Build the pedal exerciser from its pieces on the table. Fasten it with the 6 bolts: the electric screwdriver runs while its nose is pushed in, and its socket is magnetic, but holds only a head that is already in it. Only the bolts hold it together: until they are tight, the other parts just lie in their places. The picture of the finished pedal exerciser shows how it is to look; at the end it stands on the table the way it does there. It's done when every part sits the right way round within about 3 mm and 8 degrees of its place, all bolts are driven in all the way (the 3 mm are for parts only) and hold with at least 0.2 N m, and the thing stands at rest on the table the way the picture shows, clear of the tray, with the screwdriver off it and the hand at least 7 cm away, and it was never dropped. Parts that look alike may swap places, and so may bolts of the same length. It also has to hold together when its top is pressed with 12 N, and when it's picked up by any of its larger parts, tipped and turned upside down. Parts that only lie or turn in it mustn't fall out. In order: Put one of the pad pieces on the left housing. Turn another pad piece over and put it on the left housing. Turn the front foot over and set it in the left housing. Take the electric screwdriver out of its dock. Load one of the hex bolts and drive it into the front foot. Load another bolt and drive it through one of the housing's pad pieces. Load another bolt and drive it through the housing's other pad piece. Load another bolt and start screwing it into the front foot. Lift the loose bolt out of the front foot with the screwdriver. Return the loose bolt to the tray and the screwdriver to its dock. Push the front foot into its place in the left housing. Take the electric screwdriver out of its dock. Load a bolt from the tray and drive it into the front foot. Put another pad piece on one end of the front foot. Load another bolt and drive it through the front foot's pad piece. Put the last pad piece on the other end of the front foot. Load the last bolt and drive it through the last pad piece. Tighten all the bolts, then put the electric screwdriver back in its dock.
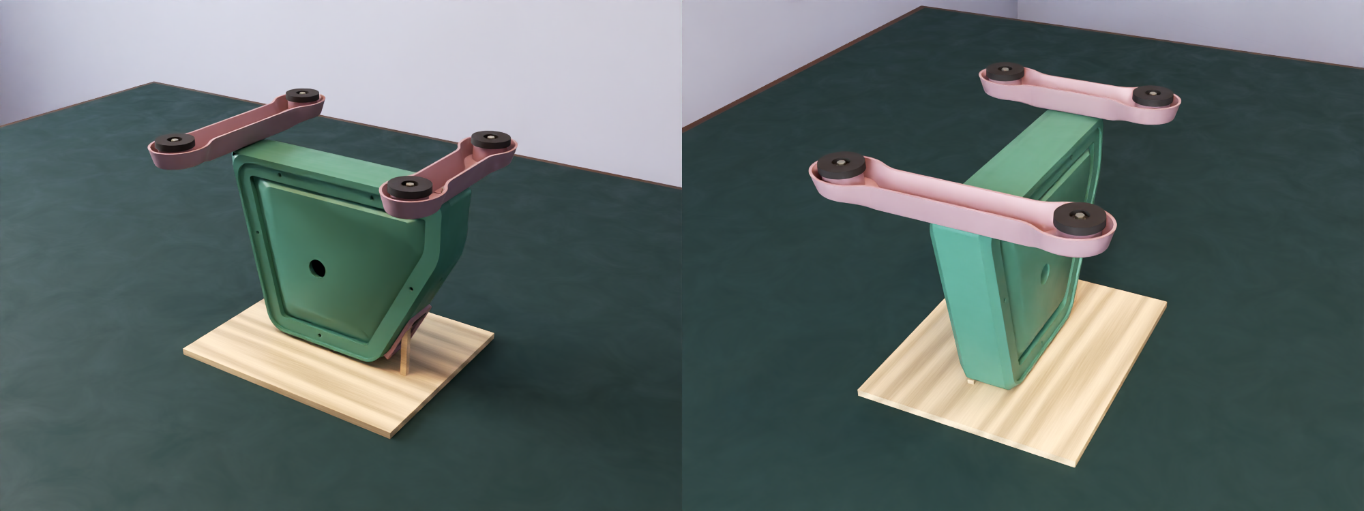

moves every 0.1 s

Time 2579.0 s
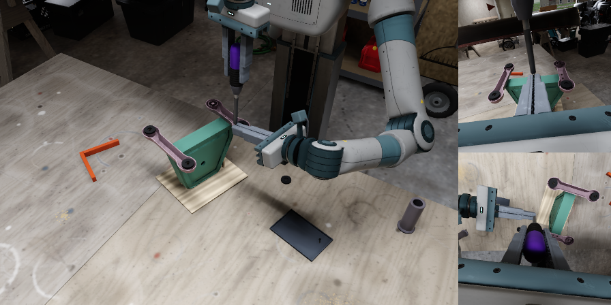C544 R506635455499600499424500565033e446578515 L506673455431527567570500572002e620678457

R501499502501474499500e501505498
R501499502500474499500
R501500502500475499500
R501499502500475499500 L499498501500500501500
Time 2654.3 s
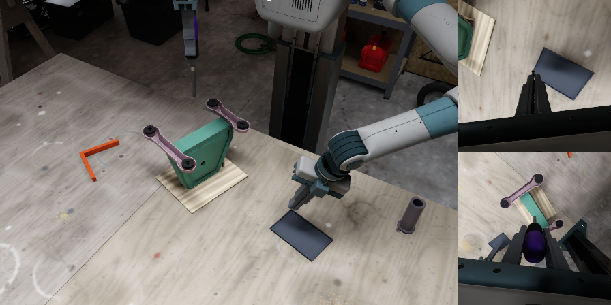C544 R481628473500600500501500600033e423576536 L543714428466592521592537488002e643626440

R540496469 L450450541538471510500
R540498470 L451449542539473508500
R540500472 L452449542540475506500
R537501475 L453449540542477505500
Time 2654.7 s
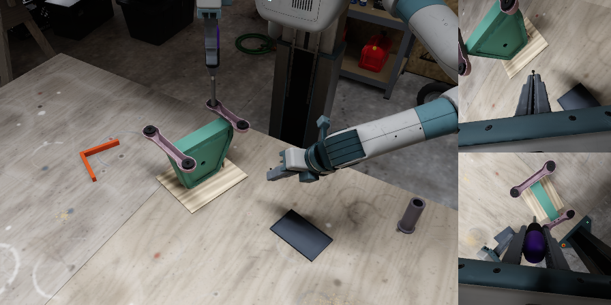C544 R494628463500600500501500600033e434575525 L527699440449574543586540532002e641628439

R532503478 L453448537543478503500e482514497
R525504483 L455447534543481502500
R518505488 L457448531542483500500
R511505494 L462453528537487499500
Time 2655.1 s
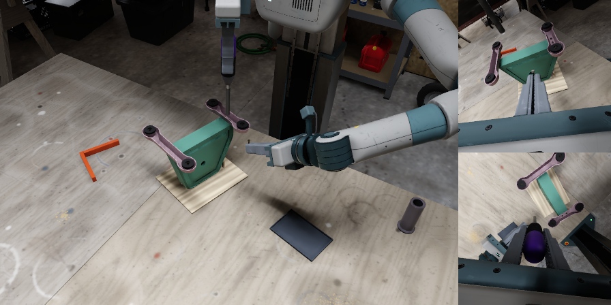C544 R501629457500600500501500600033e443575518 L515685449438553558576523560002e635632438

R505504498 L468461523532490499500
L476471517523494499500
L484481513516496500500
R500499502 L491489508509498500500
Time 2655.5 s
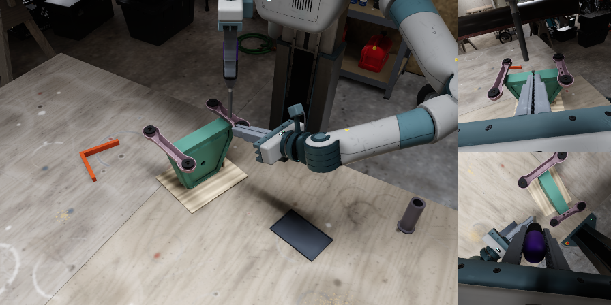C544 R503631456500600499501501600033e444576517 L506675455433534566571501571002e631636438

hold
hold
hold
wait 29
R501499502
